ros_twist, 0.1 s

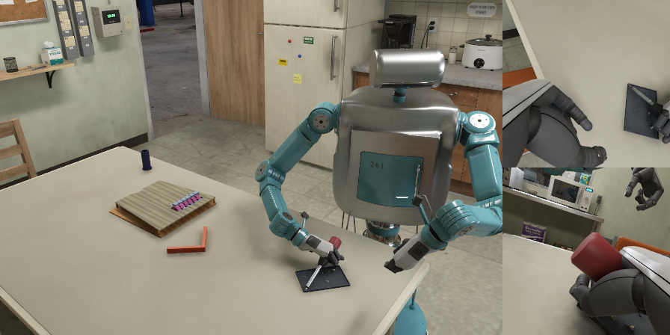R 365 -126 9, -21 52 -83, 55 76 34, 0, tips 35 65 102, 20 39 66, 5 39 65. L 510 35 178, -66 -34 -68, -74 44 50, 14, tips 15 -26 124, 15 -68 125, 7 -44 74. Base. Camera 1512 1 899, -85 -31 -43, -33 94 -3

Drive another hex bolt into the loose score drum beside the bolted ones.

right_twist: {linear: {x: 0.000, y: 0.000, z: 0.000}, angular: {x: 0.00, y: 0.00, z: 0.00}}
right_gripper: {position: 0.000}
right_thumb: {thumb_x: 0.000, thumb_y: 0.000, thumb_z: 0.000}
right_index: {index_x: 0.000, index_y: 0.000, index_z: 0.000}
right_middle: {middle_x: 0.000, middle_y: 0.000, middle_z: 0.000}
left_twist: {linear: {x: 0.000, y: 0.000, z: 0.000}, angular: {x: 0.00, y: 0.00, z: 0.00}}
left_gripper: {position: 0.014}
left_thumb: {thumb_x: 0.000, thumb_y: 0.000, thumb_z: 0.000}
left_index: {index_x: 0.000, index_y: 0.000, index_z: 0.000}
left_middle: {middle_x: 0.000, middle_y: 0.000, middle_z: 0.000}
cmd_vel: {linear: {x: 0.000, y: 0.000}, angular: {z: 0.00}}
